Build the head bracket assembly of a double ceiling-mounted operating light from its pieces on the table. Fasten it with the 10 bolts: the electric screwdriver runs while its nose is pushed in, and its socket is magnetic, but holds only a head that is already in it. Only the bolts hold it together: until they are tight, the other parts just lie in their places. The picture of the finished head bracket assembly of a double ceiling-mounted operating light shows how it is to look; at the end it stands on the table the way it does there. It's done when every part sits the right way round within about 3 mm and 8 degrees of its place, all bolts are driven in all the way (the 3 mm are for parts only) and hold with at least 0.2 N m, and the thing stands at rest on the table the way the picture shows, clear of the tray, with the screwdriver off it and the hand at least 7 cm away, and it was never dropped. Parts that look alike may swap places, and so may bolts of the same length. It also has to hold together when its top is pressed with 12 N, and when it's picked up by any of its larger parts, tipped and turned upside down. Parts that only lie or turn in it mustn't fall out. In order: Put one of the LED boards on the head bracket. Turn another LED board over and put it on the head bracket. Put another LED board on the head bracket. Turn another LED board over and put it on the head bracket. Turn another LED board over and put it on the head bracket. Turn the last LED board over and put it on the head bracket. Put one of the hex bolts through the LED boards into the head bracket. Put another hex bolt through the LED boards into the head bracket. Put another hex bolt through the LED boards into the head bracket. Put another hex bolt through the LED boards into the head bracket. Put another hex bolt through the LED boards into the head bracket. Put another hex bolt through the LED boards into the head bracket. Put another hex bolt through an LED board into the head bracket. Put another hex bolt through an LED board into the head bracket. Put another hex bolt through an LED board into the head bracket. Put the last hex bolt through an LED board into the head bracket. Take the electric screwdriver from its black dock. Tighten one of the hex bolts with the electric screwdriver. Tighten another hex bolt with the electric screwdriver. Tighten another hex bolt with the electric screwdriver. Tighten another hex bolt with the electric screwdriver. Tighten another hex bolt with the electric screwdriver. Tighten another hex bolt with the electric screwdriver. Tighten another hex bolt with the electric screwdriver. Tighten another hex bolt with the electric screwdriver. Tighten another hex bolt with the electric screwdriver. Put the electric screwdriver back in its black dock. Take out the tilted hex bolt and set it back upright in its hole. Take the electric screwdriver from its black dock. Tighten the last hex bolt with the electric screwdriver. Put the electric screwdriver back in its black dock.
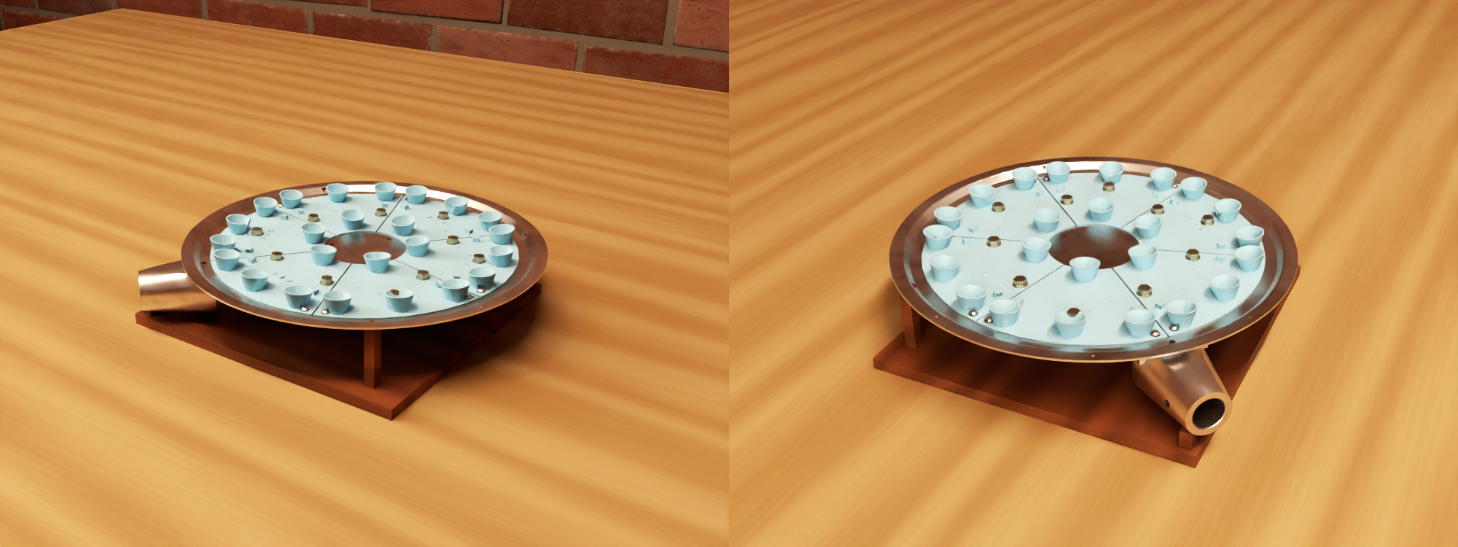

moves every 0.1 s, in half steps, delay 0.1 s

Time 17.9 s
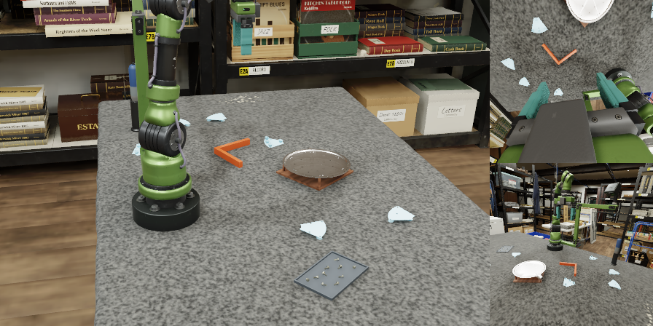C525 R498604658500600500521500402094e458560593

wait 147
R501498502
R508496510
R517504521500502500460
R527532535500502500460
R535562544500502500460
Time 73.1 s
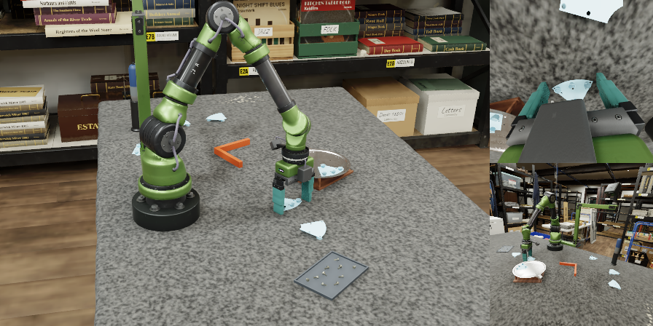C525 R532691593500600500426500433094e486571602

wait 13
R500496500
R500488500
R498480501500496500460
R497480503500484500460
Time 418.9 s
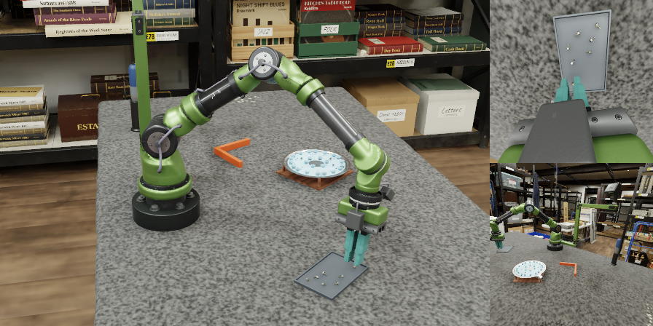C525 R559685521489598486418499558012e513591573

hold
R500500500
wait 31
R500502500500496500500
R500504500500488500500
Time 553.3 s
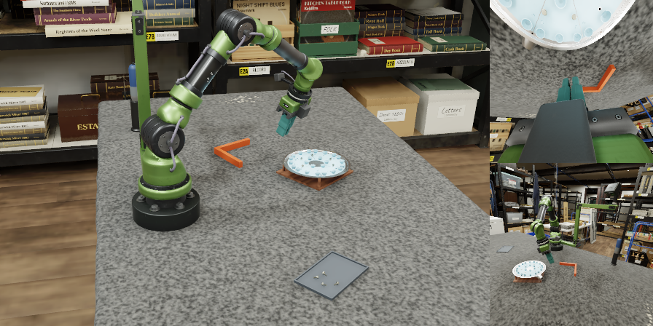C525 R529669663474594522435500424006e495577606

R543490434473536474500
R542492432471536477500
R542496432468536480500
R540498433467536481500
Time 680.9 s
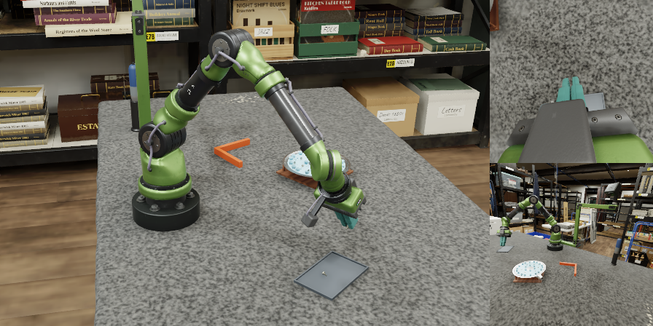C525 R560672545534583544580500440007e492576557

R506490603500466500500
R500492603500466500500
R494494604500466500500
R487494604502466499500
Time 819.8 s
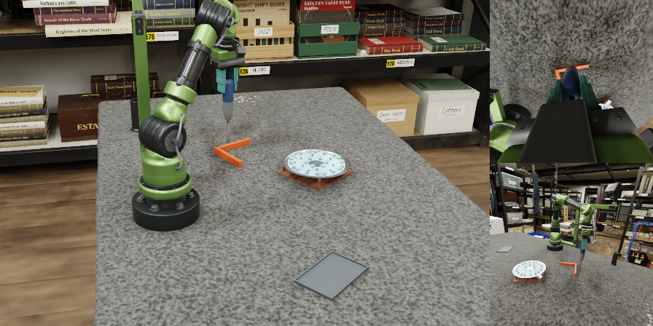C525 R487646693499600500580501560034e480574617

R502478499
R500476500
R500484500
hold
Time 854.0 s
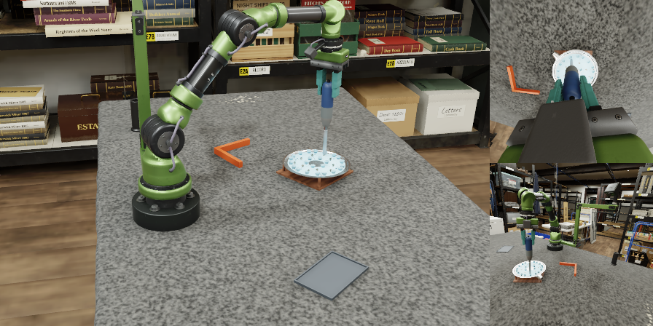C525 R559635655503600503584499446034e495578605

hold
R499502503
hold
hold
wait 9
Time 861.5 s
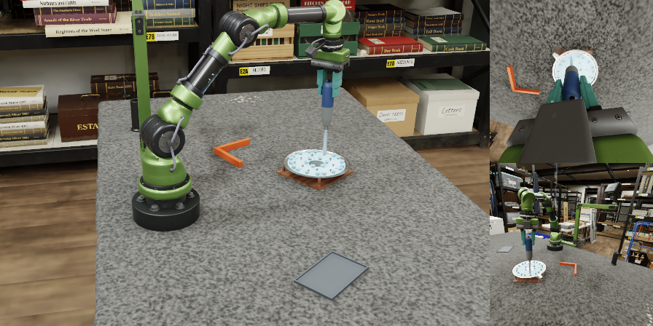C525 R560636655503600502584499445034e496579608

hold
hold
hold
hold
hold
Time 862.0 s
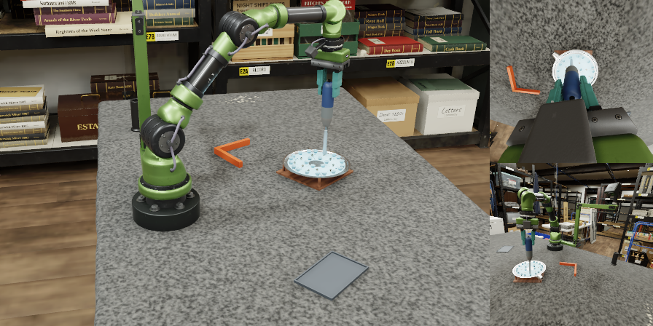C525 R560636655503600502584499445034e496579608

hold
hold
hold
hold
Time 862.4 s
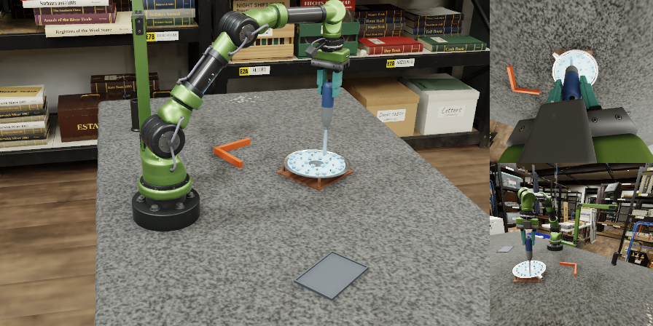C525 R560636655503600502584499445034e496579608

hold
hold
hold
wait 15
R498498501
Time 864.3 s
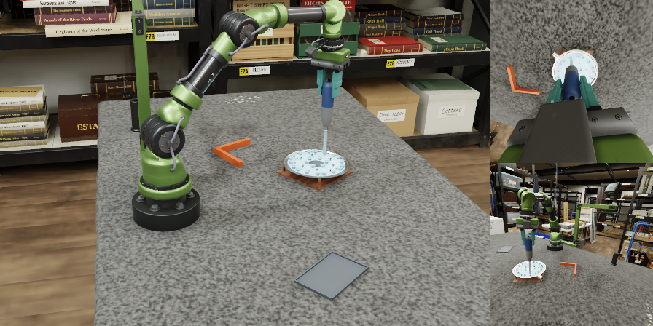C525 R560636655503600502584499445034e496579608

R498494501
R501488502
R500482504
R494484511
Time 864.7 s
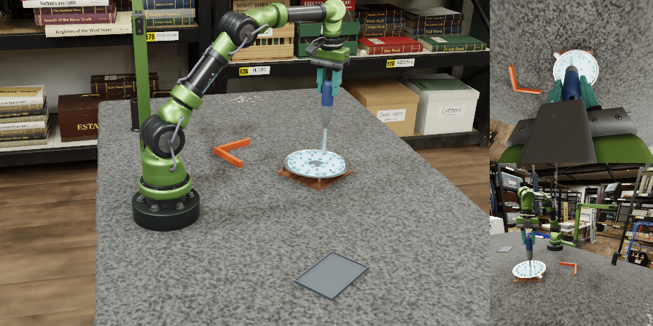C525 R560634656502600502584499445034e496579607

R490490517
R494494513502500499500
hold
hold
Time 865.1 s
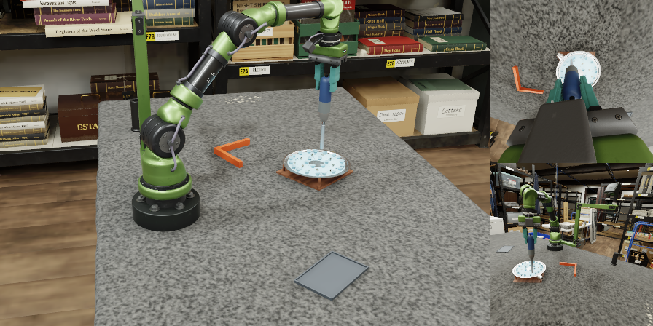C525 R558633658502600503584500445034e495579609

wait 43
R498492494500498500500
R497484486500494500500
R495480470500484500500
R489484451500474500500
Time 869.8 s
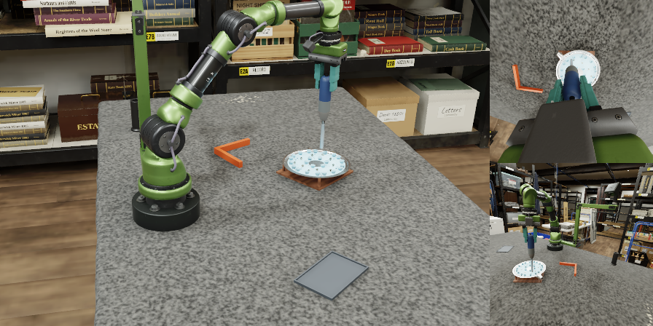C525 R558631657502600503585500447034e495578608

R486492437500470500500
R483498431498468501500
R483502431498468501500
R485506435500468500500
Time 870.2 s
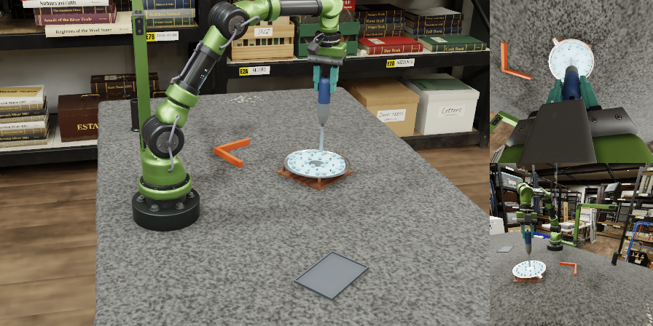C525 R555630644502600504594500467034e489572599

R490510448500474500500
R493516466498484501500
R496514484498492501500
R498504494
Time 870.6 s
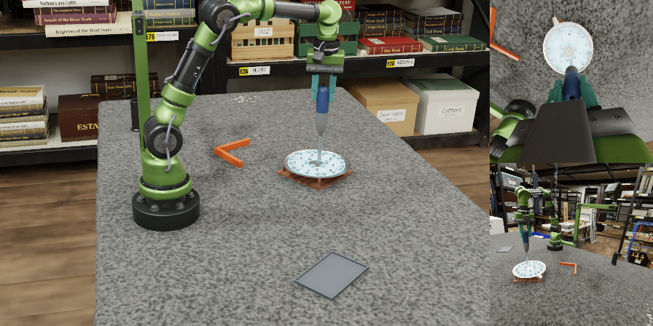C525 R553632633501600504599500485034e484568593

hold
hold
hold
hold
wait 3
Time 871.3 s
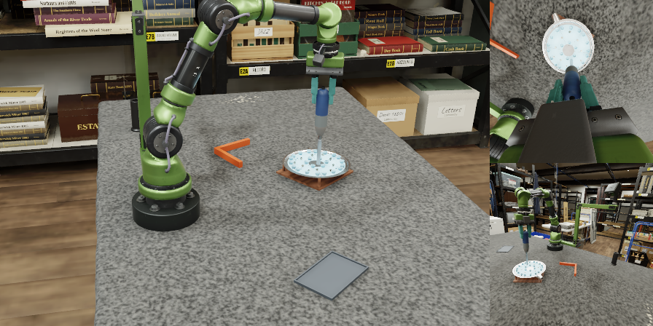C525 R552633632501600503599500486034e484568593

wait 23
R497500503497500499500
R487504510491500493500
R478506515487500488500
R476506516485500489500
R478504515487500488500
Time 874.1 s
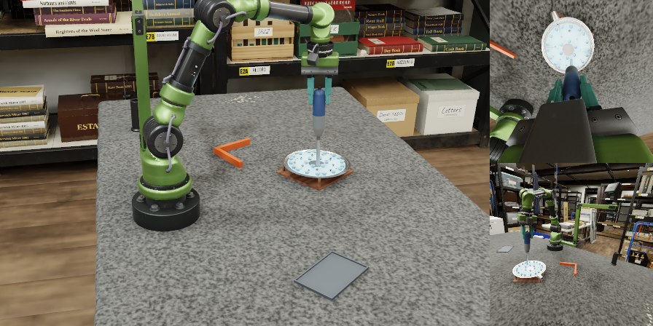C525 R550634634506600497599494486034e481567594

R482504514487500488500
R484504513488500492500
R487504510491500493500
R488502509493500494500
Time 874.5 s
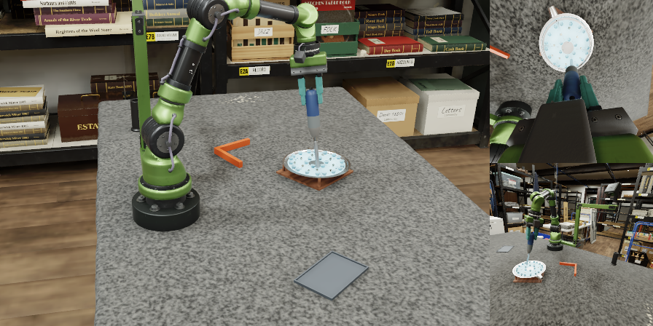C525 R546636637514598487598485487034e478566596

R491500506496500495500
hold
R498498501497500499500
hold
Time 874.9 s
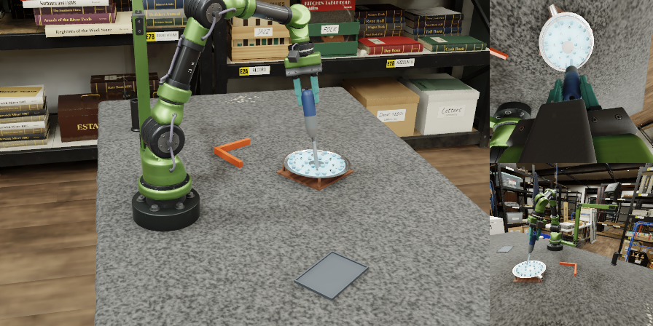C525 R544636638517597484597481488034e477565597

R501498502500500500500
hold
hold
hold
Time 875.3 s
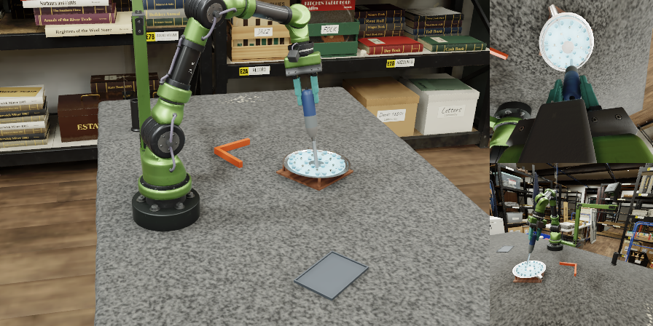C525 R544636639517597484597481488034e477565597

hold
hold
hold
hold
hold
hold
hold
hold
hold
hold
hold
hold
hold
hold
hold
hold
hold
R499498498
R499498498500498500500
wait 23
R500500500
R500502500
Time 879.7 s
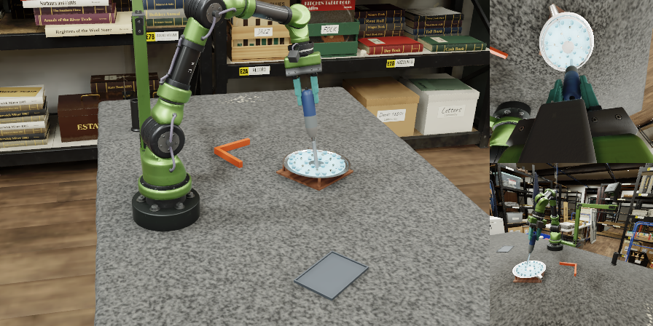C525 R544636638517597484598481489034e477565597

R500504500
hold
R500502500
hold
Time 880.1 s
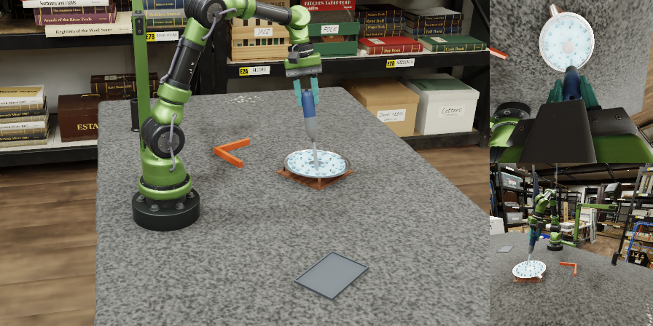C525 R544637638517597484598481489034e477565597

hold
R501502497
R504500494501500502500
R507500491504500505500
R513498484509500505500
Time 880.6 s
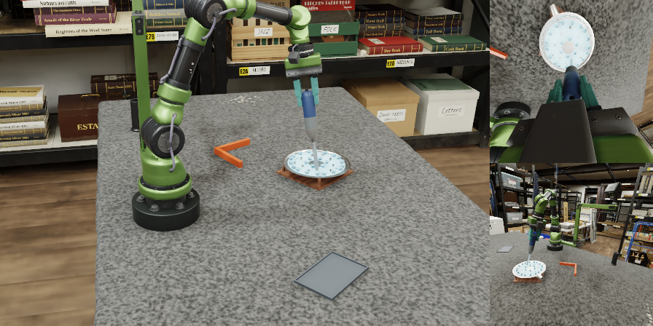C525 R544637638516597485598482489034e477565597

R517496478512502508500
R520496475513502510500
R522496474513500510500
R520498475513500510500
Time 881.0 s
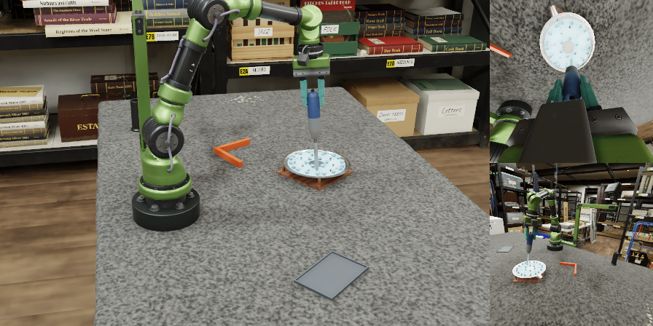C525 R547636634509599493599490487034e479566594

R519498477512500508500
R515500483509500505500
R511500489503500503500
hold
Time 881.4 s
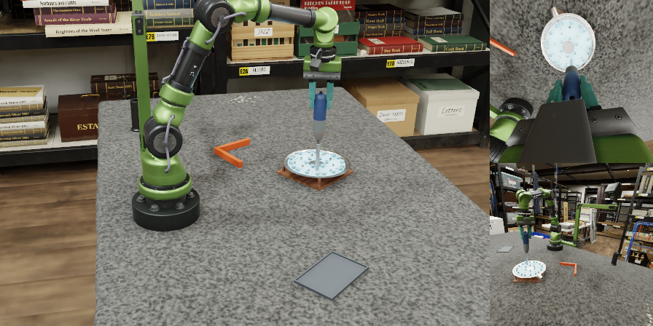C525 R551636629501600503599499486034e482567591

R503500497499500498500
hold
hold
hold
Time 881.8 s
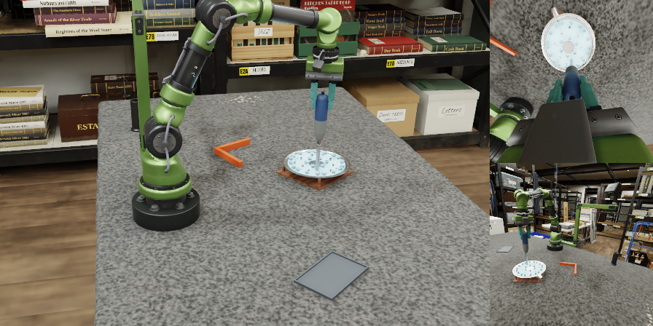C525 R552635629500600504599500486034e483567591

hold
hold
hold
hold
hold
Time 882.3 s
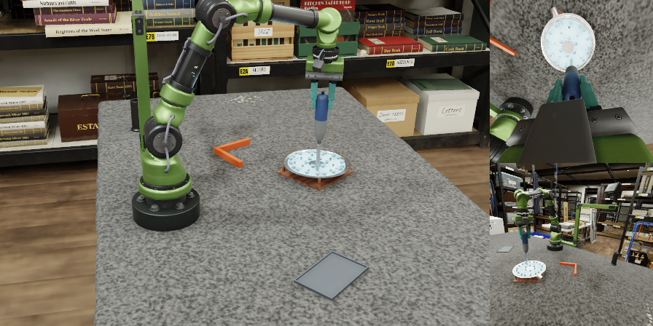C525 R552635629500600504599500486034e483567591

hold
hold
hold
hold
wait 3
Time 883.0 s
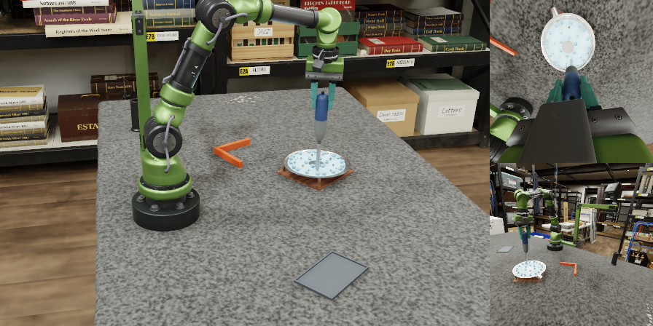C525 R552635629500600504599500486034e483567591

hold
hold
hold
hold
hold
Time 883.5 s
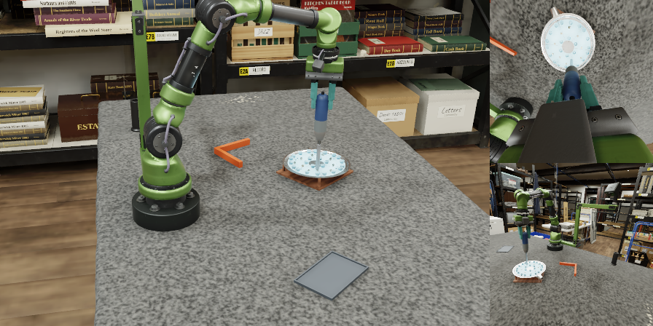C525 R552635629500600504599500486034e483567591

hold
hold
hold
hold
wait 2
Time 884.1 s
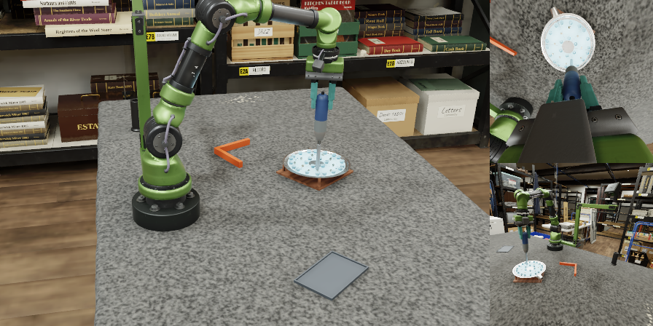C525 R552635629500600504599500486034e483567591

hold
hold
hold
hold
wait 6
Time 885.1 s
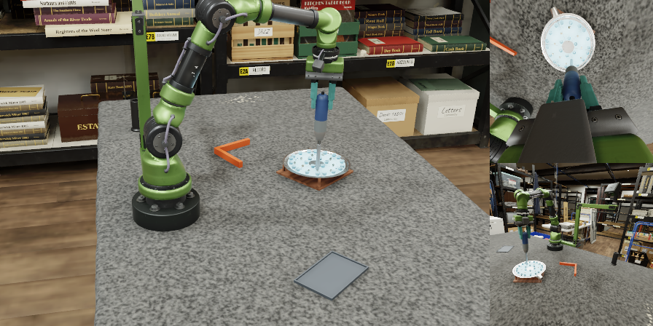C525 R552635629500600504599500486034e483567591

hold
hold
hold
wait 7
R500498500
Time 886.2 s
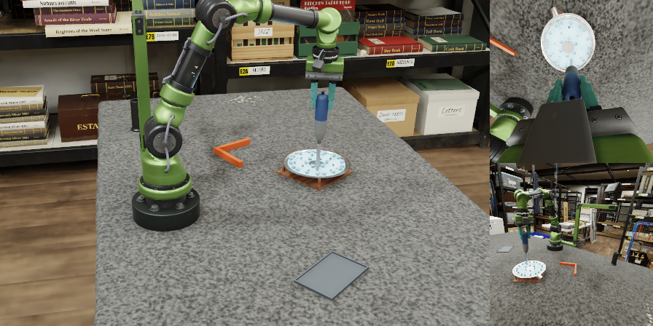C525 R552635629500600504599500486034e483567591

R500494500
R500490500
R498486501
R500486504
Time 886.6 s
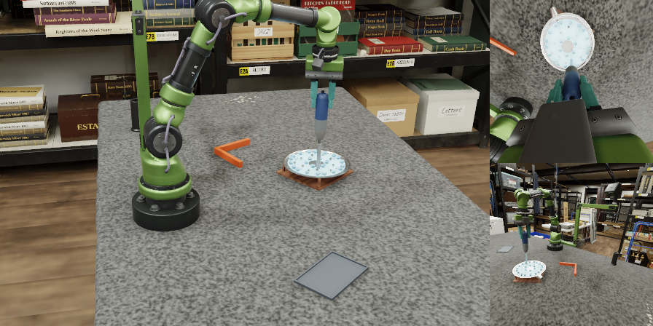C525 R552634629501600504599499486034e482567591

R502486510
R505490517
R506494519
R503498512
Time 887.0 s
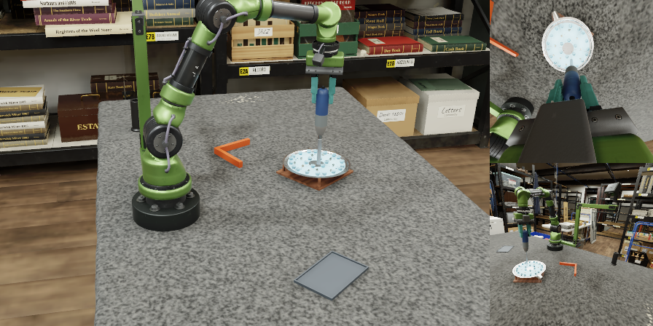C525 R552632631501600504599499486034e483567592

hold
hold
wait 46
R498500501
R487504499497500493500
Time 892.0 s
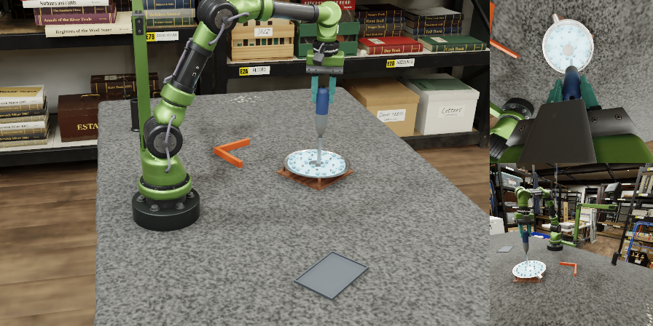C525 R552632632501600504599499486034e484567593

R474506500494500485500
R468506502493500483500
R468506502495500483500
R470506501496500484500
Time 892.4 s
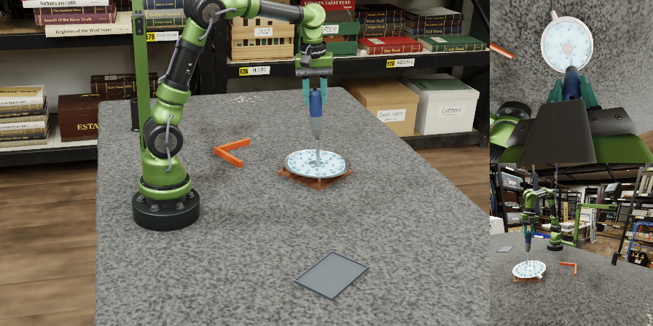C525 R547634632512599500598488486034e477564592

R474506500495500487500
R480504499496500489500
R483502500496500491500
R487502501497500493500
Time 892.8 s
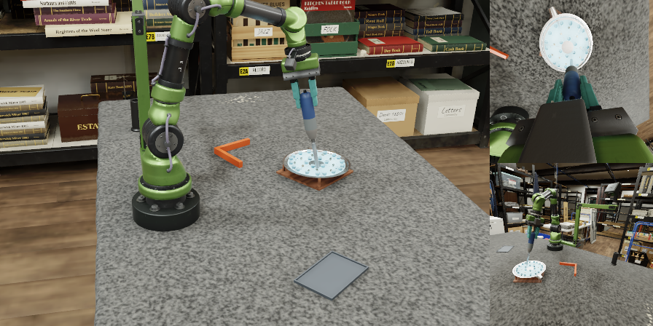C525 R542636632522598497597478487034e468562590

R494500500
R497500499499500498500
hold
hold
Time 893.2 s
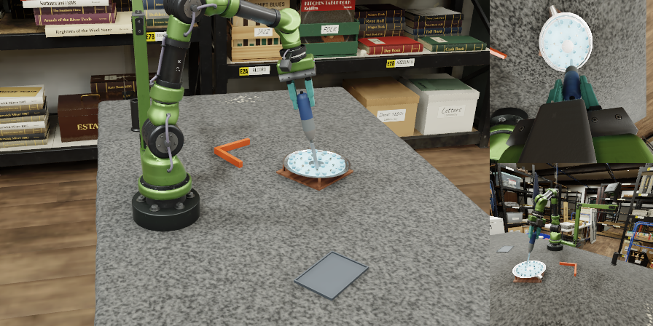C525 R541636632524597496596475487034e466561590

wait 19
R498496501
hold
R498498501501500497500
R500498500
R500498500500500500500
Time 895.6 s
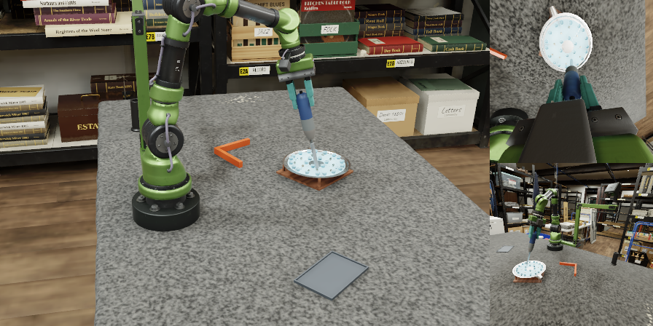C525 R540636632525597496596474487034e465561590

hold
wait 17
R501498502
R501498504498500501500
hold
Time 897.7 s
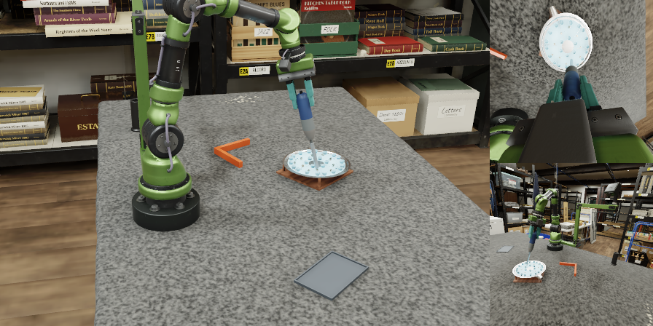C525 R540636633525597496596475487034e465561590

hold
R500498500499500498500
hold
hold
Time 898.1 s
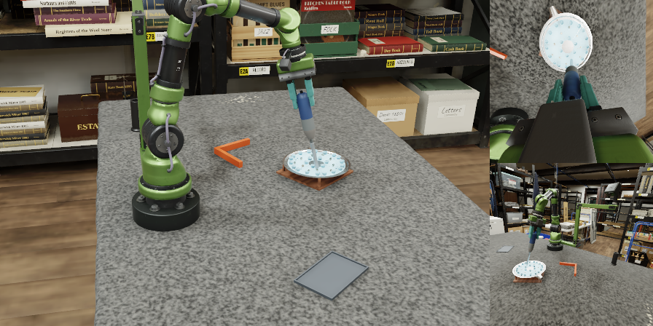C525 R540636633525597495596475487034e466561590

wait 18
R502498499501500502500
R503498497
hold
R500498500502500499500
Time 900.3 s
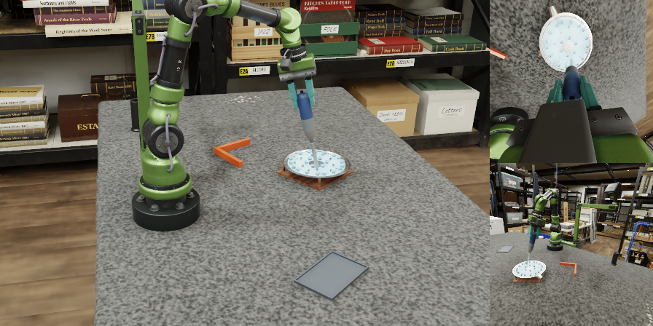C525 R541636633524597496596476487034e466561590

hold
hold
hold
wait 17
R497498499499500498500
